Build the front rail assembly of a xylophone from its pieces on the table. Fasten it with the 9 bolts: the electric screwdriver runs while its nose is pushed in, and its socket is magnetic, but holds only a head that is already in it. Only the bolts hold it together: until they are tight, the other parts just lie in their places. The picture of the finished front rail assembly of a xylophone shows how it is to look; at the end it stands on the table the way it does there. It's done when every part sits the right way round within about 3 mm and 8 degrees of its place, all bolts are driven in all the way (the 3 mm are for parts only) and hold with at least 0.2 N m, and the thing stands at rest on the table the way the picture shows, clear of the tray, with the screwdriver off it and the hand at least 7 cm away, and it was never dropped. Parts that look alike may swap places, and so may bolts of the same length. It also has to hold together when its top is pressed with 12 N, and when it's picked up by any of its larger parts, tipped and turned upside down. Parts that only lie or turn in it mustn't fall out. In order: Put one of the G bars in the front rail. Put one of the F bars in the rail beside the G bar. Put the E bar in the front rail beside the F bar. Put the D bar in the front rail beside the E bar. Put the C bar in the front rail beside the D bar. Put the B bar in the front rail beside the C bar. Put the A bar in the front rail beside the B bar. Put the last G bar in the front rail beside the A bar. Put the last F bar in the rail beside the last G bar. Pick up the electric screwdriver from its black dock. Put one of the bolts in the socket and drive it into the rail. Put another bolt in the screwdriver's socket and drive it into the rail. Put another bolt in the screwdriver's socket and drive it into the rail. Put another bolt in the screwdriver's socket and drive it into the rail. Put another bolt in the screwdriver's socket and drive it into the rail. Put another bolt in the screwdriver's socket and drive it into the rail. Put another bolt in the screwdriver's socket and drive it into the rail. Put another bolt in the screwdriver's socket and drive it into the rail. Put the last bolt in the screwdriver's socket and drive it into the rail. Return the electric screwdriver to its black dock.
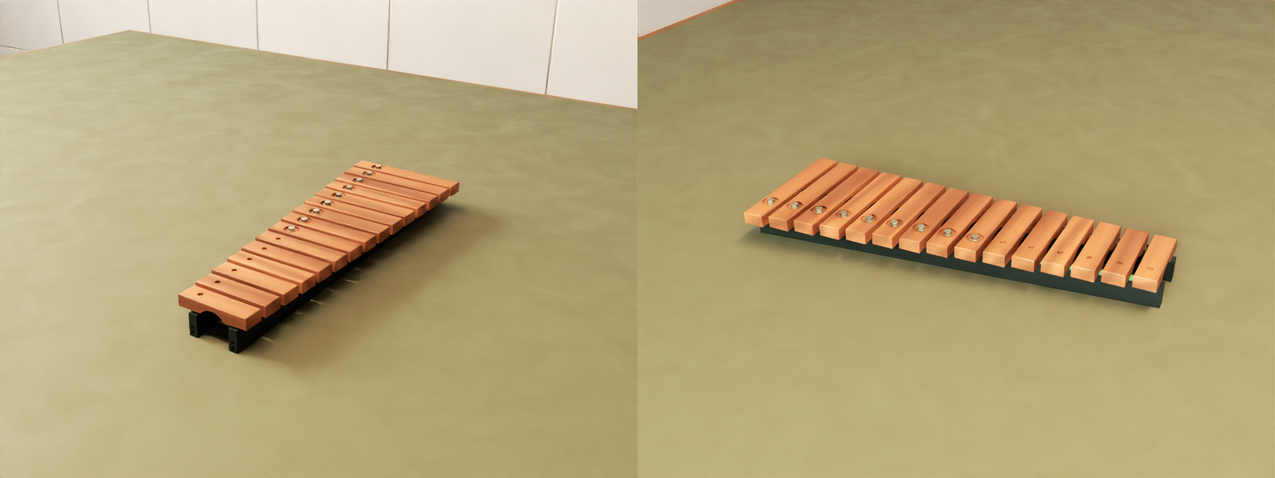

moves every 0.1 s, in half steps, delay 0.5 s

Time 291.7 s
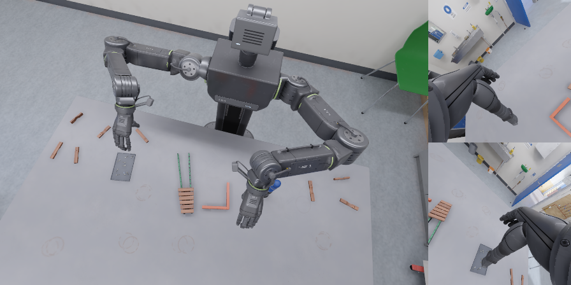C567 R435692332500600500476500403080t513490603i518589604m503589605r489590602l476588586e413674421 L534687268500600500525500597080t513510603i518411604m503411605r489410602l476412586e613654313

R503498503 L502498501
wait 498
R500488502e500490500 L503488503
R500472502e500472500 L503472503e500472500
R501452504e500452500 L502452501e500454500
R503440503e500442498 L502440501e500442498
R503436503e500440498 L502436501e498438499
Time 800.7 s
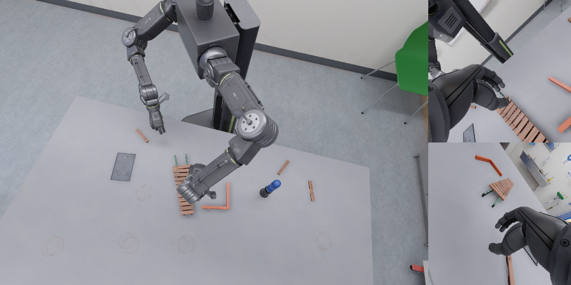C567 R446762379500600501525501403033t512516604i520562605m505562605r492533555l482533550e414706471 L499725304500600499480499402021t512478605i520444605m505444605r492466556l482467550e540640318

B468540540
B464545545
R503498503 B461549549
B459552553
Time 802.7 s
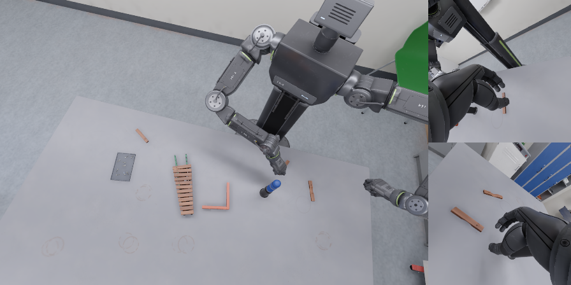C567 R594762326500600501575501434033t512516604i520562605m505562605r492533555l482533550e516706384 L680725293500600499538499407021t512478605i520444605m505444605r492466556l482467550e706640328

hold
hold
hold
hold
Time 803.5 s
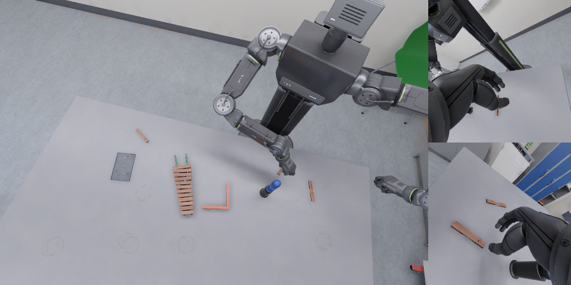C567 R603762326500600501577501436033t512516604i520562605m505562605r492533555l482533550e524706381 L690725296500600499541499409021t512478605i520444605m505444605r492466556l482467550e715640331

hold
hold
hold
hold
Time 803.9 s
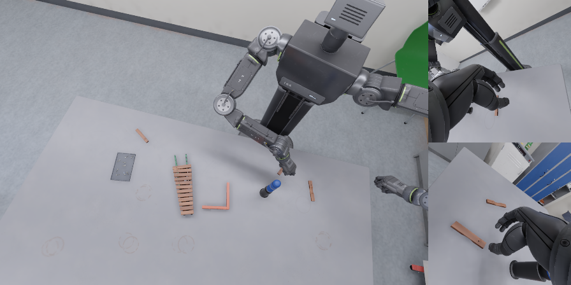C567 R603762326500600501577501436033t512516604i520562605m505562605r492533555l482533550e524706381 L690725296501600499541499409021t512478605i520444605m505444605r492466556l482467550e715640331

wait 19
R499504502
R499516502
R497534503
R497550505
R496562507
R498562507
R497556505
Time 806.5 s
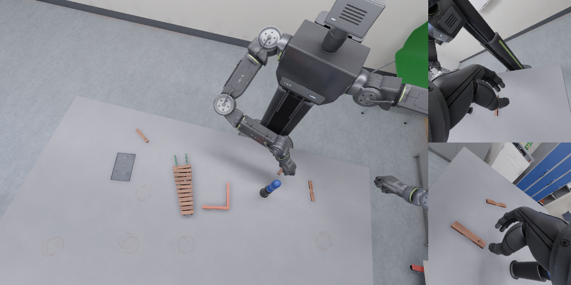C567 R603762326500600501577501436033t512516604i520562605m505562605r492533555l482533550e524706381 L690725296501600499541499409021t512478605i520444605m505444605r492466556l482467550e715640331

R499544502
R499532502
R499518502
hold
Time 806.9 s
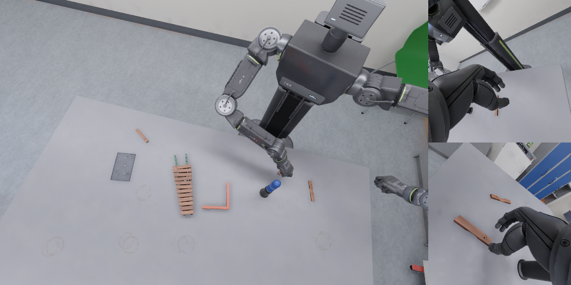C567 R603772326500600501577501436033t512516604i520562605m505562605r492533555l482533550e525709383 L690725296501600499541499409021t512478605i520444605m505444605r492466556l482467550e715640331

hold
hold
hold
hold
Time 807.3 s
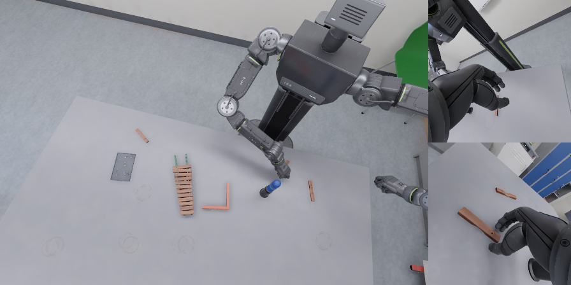C567 R603779326500600501577501436033t512516604i520562605m505562605r492533555l482533550e528712384 L690725296501600499541499409021t512478605i520444605m505444605r492466556l482467550e715640331

hold
Rm500501500
Ri500501500
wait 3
Rt500503500i500497500m500497500
Rt500505500i500495500m500495500
hold
Rt500504500i500495500m500495500
Rt500504500i500494500m500495500
hold
Rt500504500i500494500m500495500
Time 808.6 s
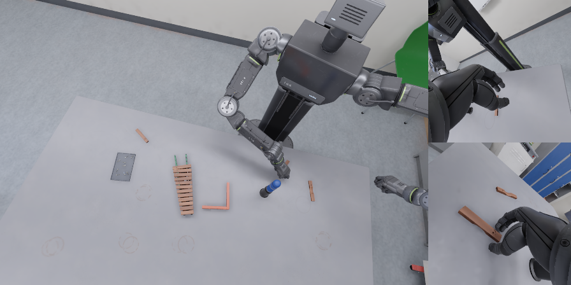C567 R602780326500600501577500436032t512517604i520562605m505562605r492533555l482533550e528713384 L690725296501600499541499409021t512478605i520444605m505444605r492466556l482467550e715640331

Rt500504500i500493499m500495500
R499498502m500495500
R499498504i500493499m500495500
R501496504i499499499m500499499
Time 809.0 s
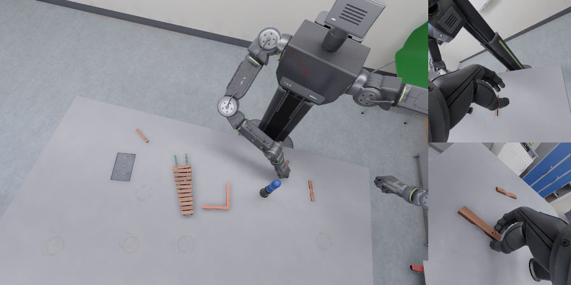C567 R602780326500600500577500436021t512522604i520557606m505556605r492533555l482533550e528713384 L690725296501600499541499409021t512478605i520444605m505444605r492466556l482467550e715640331

Rt501509497i499498499m500497498r500501499l500500499
Rt502515495i499496498m499496497r500500497l501500498
Rt502515495i499494498m499494497
Rt501513496r500500498l501500498
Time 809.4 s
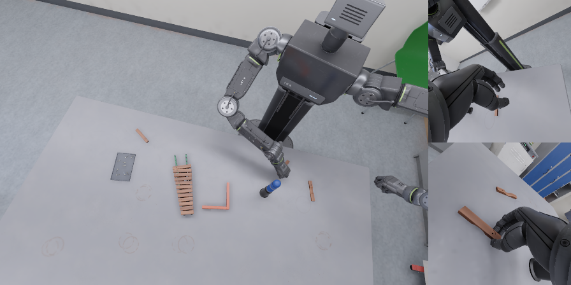C567 R602779326500600501577500436014t512525605i520552605m505551606r492533555l482533550e528713384 L690725296501600499541499409021t512478605i520444605m505444605r492466556l482467550e715640331

Rr500500498l501500498
Ri499493498r500500498
Rr500500498l500500498
Rr500500498l500500498
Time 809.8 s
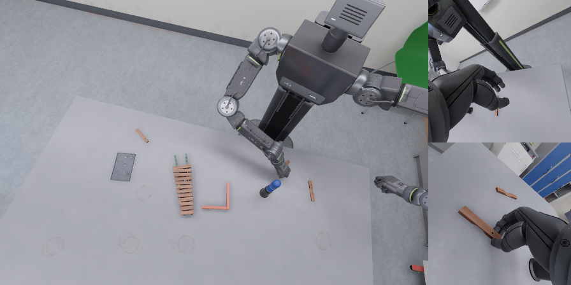C567 R603779326500600501577501436012t513527604i520552605m505551605r492534554l482533549e528713384 L690725296501600499541499409021t512478605i520444605m505444605r492466556l482467550e715640331

Rr500500498l500500498
Rr500500498
Rr500501498l500501499
Rl500501499
hold
Rr500501499l500501499
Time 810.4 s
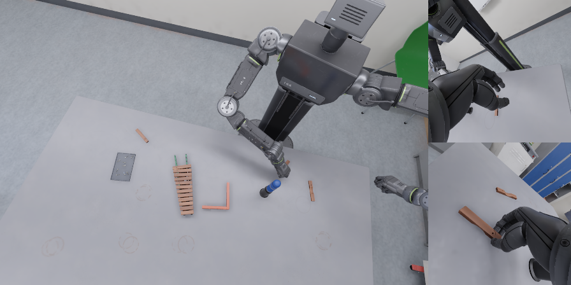C567 R603779326500600501577501436012t513527604i520551605m505551605r492534551l483533546e528713384 L690725296501600499541499409021t512478605i520444605m505444605r492466556l482467550e715640331

hold
Rt500512496
Rr500501499l500501499
hold
hold
Rt501513496
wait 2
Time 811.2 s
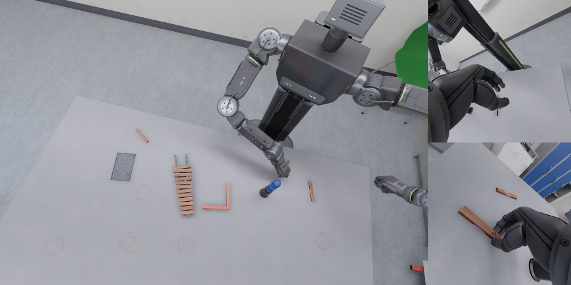C567 R603779326500600501577501436012t512527604i520551605m505551605r492535548l482534543e528713384 L690725296501600499541499409021t512478605i520444605m505444605r492466556l482467550e715640331

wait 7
R499486502
R499468502t502513496
R483448504500504500500
R461438508500508500500
R427446513500514500500
R398466514500520500500e429470545
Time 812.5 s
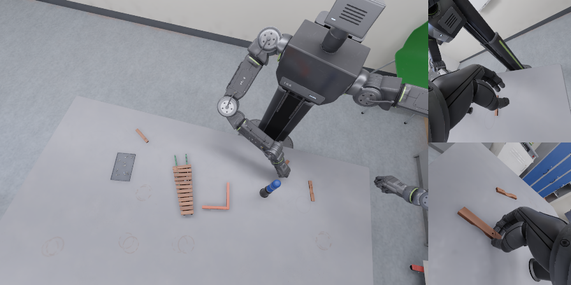C567 R603779326500600501577501436012t512527604i520551605m505551605r492536547l482535543e528713384 L690725296501600499541499409021t512478605i520444605m505444605r492466556l482467550e715640331

R377486513500524500500
R367500512500526500500
R364502510500526500500
R367502512500526500500
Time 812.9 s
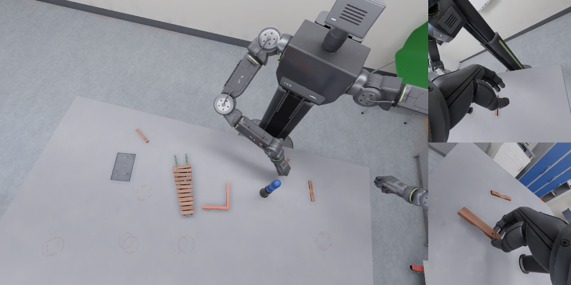C567 R599771327500600500575501434012t512527604i520551605m505551605r492536547l482535543e524710385 L690725296500600499541499409021t512478605i520444605m505444605r492466556l482467550e715640331

R367500513500526502500t501513496
R368498515500526502500
R368498515500526502500e459462556
R367498513500526500500
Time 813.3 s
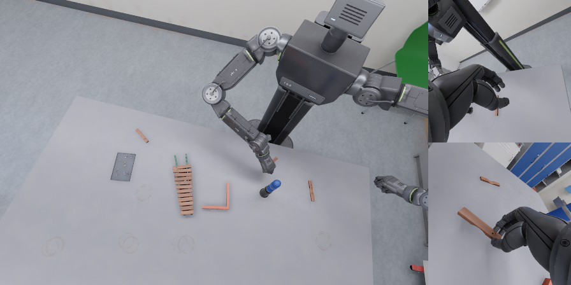C567 R578768328500600500565500424012t512527604i520551605m505551605r492536547l482535543e512706394 L690725296501600499541499409021t512478605i520444605m505444605r492466556l482467550e715640331

R367498513500526500500
R369498511498526500500
R367502513500526502500
R365502514500526502500
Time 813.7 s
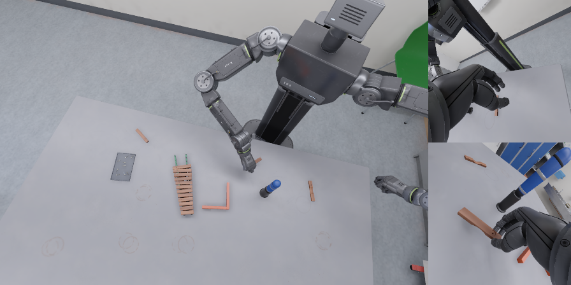C567 R555768330500600500552501415012t512527604i520551605m505551605r492536547l482535543e503701406 L690725296500600499541499409021t512478605i520444605m505444605r492466556l482467550e715640331

R365502514500526502500
R366500516498526500500
R368498515498526500500
R366496516498526500500e491482513
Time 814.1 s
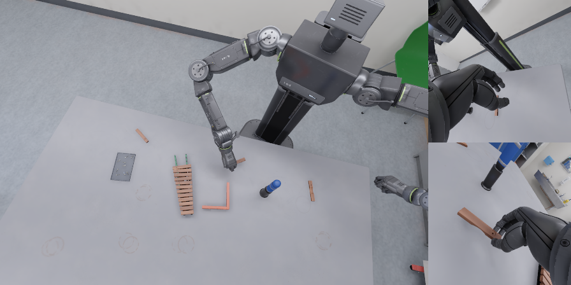C567 R532768332500600500539500408012t512527604i520551605m505551605r492536547l482535543e497695415 L690725296501600499541499409021t512478605i520444605m505444605r492466556l482467550e715640331

R367496513500526502500
R365498512500528502500
R365500512500528502500
R363500512500526500500
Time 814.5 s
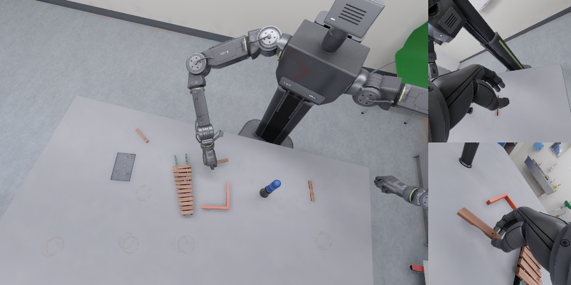C567 R509769334500600500524500403012t512527604i520551605m505551605r492536547l482535543e494690421 L690725296501600499541499409021t512478605i520444605m505444605r492466556l482467550e715640331

R369500513500524502500
R377500511499524502500
R409502507499518502500m500494498
R450502505
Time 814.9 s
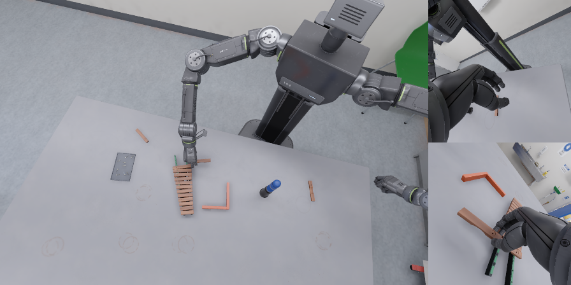C567 R489768335500600501511501401012t512527604i520551605m505551605r492536547l482535543e493688423 L690725296501600499541499409021t512478605i520444605m505444605r492466556l482467550e715640331

R482502503500504502500
hold
hold
hold
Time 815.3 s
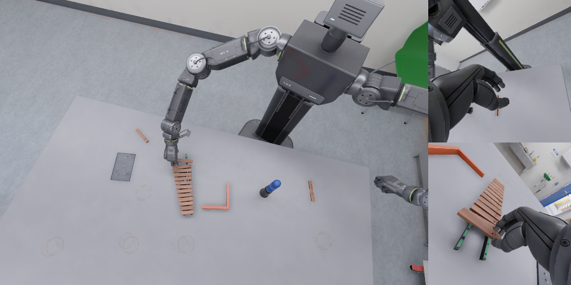C567 R464768337500600500494500400011t512527604i520551605m505551605r492536547l482535543e494691420 L690725296501600499541499409021t512478605i520444605m505444605r492466556l482467550e715640331

hold
hold
hold
Rm500493497
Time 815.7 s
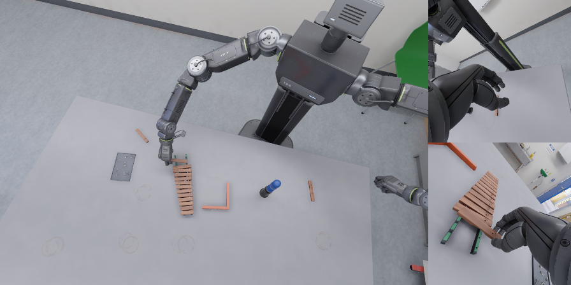C567 R459769337499600500491500400011t512527604i520551605m505551605r492536547l482535543e495692417 L690725296501600499541499409021t512478605i520444605m505444605r492466556l482467550e715640331

R500498502
hold
Rt502513496
hold
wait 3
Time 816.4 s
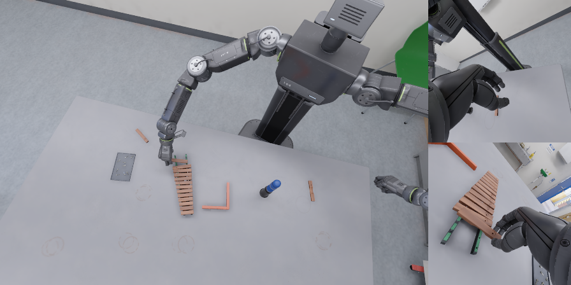C567 R459769337499600500491500400011t512527604i520551605m506551605r492536547l482535543e496692417 L690725296501600499541499409021t512478605i520444605m505444605r492466556l482467550e715640331

hold
hold
hold
hold
hold
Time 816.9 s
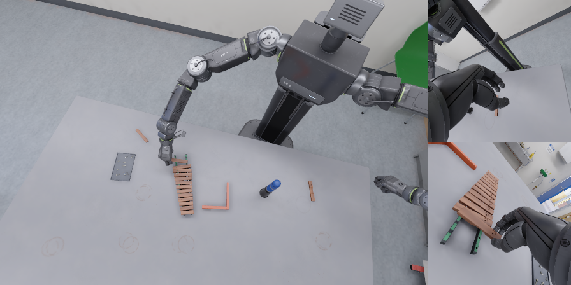C567 R459769337499600500491500400011t512527604i520551605m506551605r492536547l482535543e495692417 L690725296501600499541499409021t512478605i520444605m505444605r492466556l482467550e715640331

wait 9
R500506502496500499500
R500514502493502498500
R501518504493502498500
R501516504
R501518504498500500500
R501520504
R509516502
R515510502
R521504501
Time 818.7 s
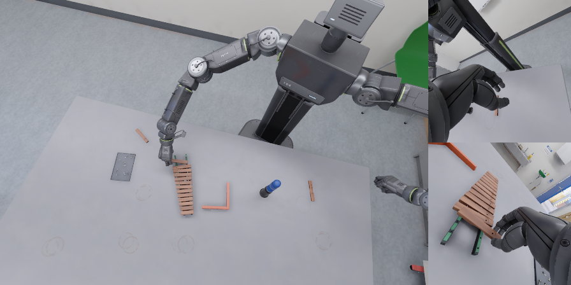C567 R460771337500600498490498401011t512527604i520551605m506551605r492536547l482535543e496694417 L690725296501600499541499409021t512478605i520444605m505444605r492466556l482467550e715640331

R521500501
R516498500
hold
hold
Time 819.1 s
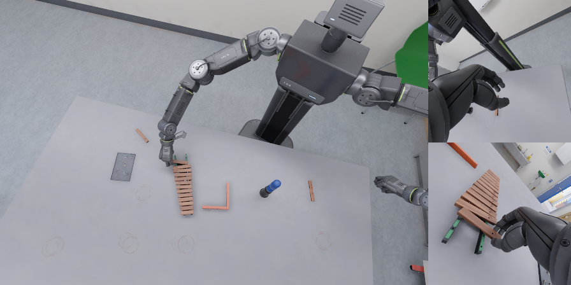C567 R460774337500600497490497401011t512527604i520551605m506551605r492536547l482535543e498697416 L690725296501600499541499409021t512478605i520444605m505444605r492466556l482467550e715640331

hold
hold
hold
hold
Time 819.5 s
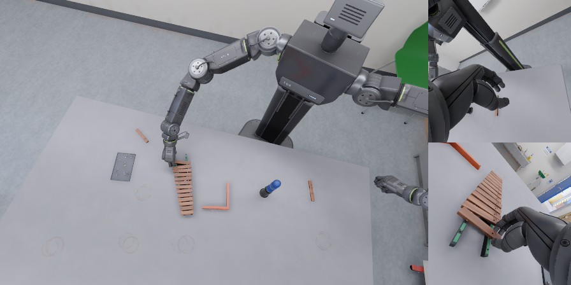C567 R463775337500600497490497401011t512527604i520551605m506551605r492536547l482535543e497696418 L690725296501600499541499409021t512478605i520444605m505444605r492466556l482467550e715640331

hold
hold
hold
hold
hold
hold
Rt502513496
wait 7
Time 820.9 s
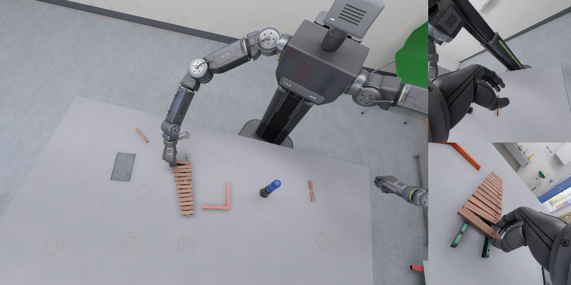C567 R463775337500600497490497401011t513527604i520551605m506551605r492536547l482535543e497696418 L690725296501600499541499409021t512478605i520444605m505444605r492466556l482467550e715640331

Ri499494498
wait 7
Rt501508498i499497499m500496498
R501500506t500501500i500499500m500499500
Rt500499500i500501500m500501500e498494500
R501500506t500499500i500502500m500502500
Rt500498500i500502500m500502500
Rt500498500i500503500m500503500
Rt500497500
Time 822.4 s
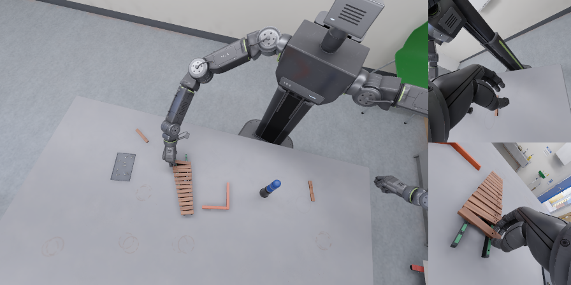C567 R463775337500600497490497401012t513526604i520551605m506551605r492536547l482535543e497696418 L690725296501600499541499409021t512478605i520444605m505444605r492466556l482467550e715640331

hold
Rt500497500
hold
hold
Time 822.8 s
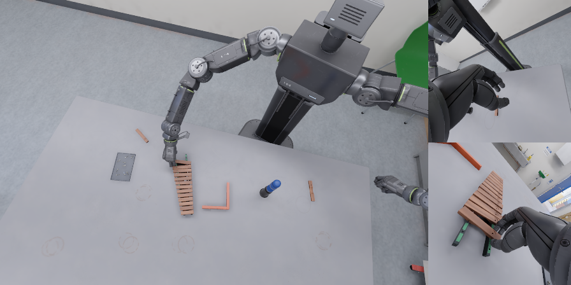C567 R463775338500600497490497401016t513525604i520553605m506553605r492536547l482535543e497695418 L690725296501600499541499409021t512478605i520444605m505444605r492466556l482467550e715640331

R499500502
R497500503t501500500
R493498504t500501500
R490498502500506500500
R490498502502522500500
R493498504504536499500i500501500m500501500r500498502l500499501
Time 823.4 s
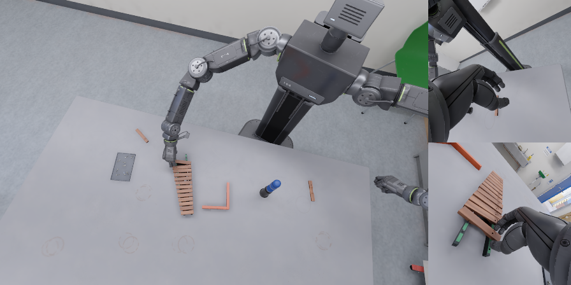C567 R463775338500600497490497401021t512521604i520555605m506555605r492536547l482535543e497695418 L690725296501600499541499409021t512478605i520444605m505444605r492466556l482467550e715640331

R497498505504546501500r500498505l500498504
R499498504504548501500r500500504l500499504
R499498502504550499500r500500503l500499503
R498498500502544500500r500500502
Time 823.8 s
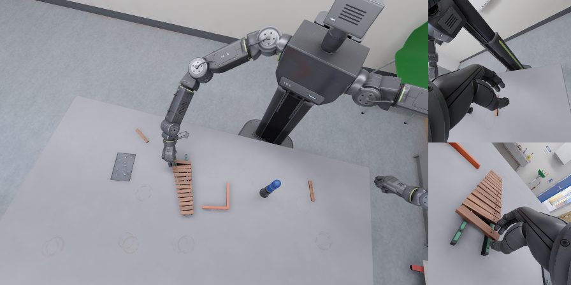C567 R462775338500600497488497401020t513522604i520555605m506555605r492536547l482535543e497696418 L690725296501600499541499409021t512478605i520444605m505444605r492466556l482467550e715640331

R499496494500530500500r500499504l500499503
R497496488
R498496484l500500503
R498498484
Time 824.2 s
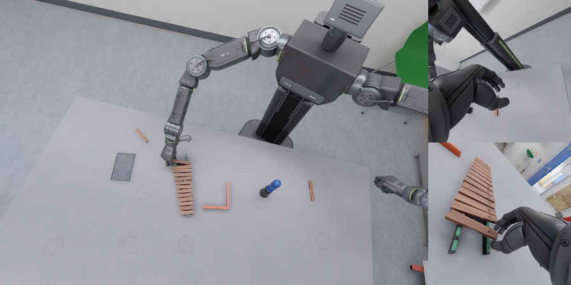C567 R461775339499600501463500407021t513522604i520556605m506556605r492535551l482533546e495690417 L690725296501600499541499409021t512478605i520444605m505444605r492466556l482467550e715640331

R499498488
R498500492
R499500494
R499500496
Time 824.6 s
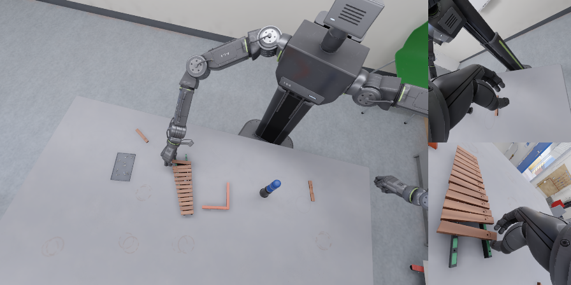C567 R461775337500600501448501415021t513522604i520556605m506556605r492534555l482533549e494689416 L690725296501600499541499409021t512478605i520444605m505444605r492466556l482467550e715640331

hold
hold
hold
R500498502
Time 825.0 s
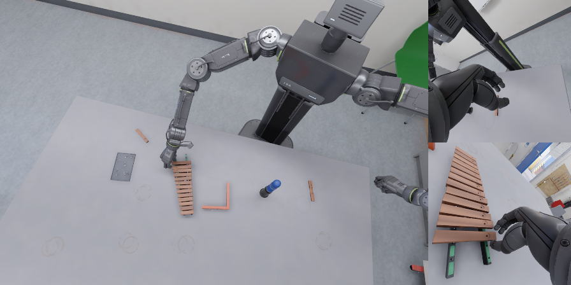C567 R460775335500600501448501415021t513522604i520556605m506556605r492534555l482533550e495690413 L690725296501600499541499409021t512478605i520444605m505444605r492466556l482467550e715640331

hold
hold
hold
hold
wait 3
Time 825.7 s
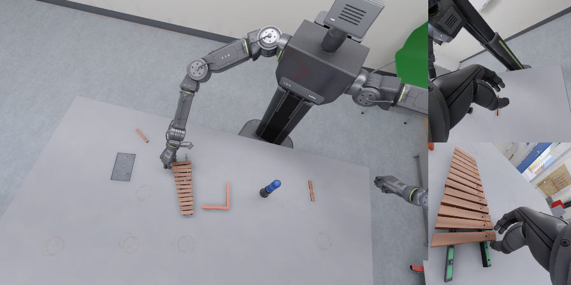C567 R460775334500600501448501415021t513522604i520556605m506556605r492534555l482533550e495690413 L690725296501600499541499409021t512478605i520444605m505444605r492466556l482467550e715640331

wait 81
R501486504e496486499
R500468506
R505442513500494500500
R516422523500488500500t500499500i500501500m499501500
R535424541500478500500
R554442556500466498500m500502500
R569462569500458498500m500501500
R577472573501454498500t500499500i500501500
R579476573501454498500
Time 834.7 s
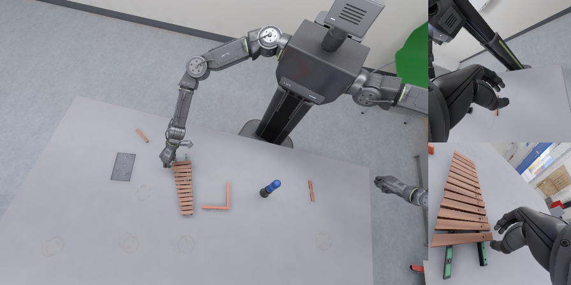C567 R460770335499600501449501414021t513522604i520556605m506556605r492534555l482533550e494686415 L690725296501600499541499409021t512478605i520444605m505444605r492466556l482467550e715640331

R576478569501454498500m500501500
R573482566500454498500
R567482561500454498500t500499500i500501500
R566484555500454498500
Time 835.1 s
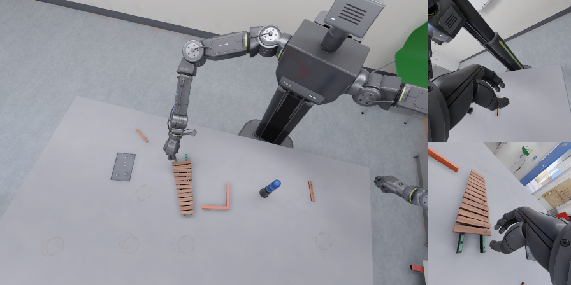C567 R468759343499600501464500407023t513521604i520557605m505558605r492534555l482533550e490679428 L690725296501600499541499409021t512478605i520444605m505444605r492466556l482467550e715640331

R564484550501454498500m500501500
R561486544501454498500
R557488539501452498500t500499500i500501500
R552494534500452498500
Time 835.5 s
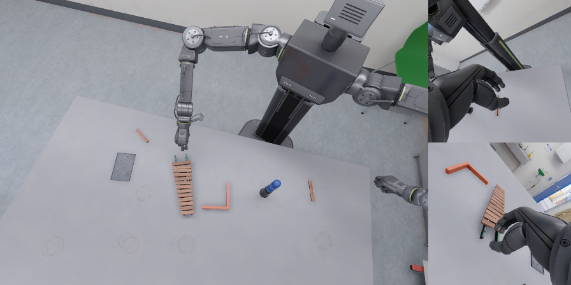C567 R480756355499600501490501401025t512521604i520558605m505558605r492534555l482533550e490674441 L690725296501600499541499409021t512478605i520444605m505444605r492466556l482467550e715640331

R546500527500454498500t500498500m500501500
R540502521500454498500
R536504513501454498500i500501500
R533506506501454498500e494504477
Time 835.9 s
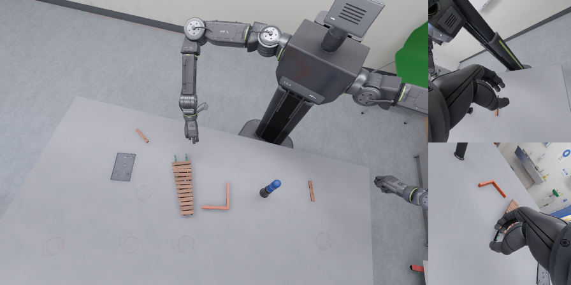C567 R491753363499600501517501401026t512520604i520559605m505559605r492534555l482533550e492672449 L690725296501600499541499409021t512478605i520444605m505444605r492466556l482467550e715640331

R529508499500454498500m500501500
R525510492500454500500
R522512488500454500500t500499500i500501500
R518514481500454500500
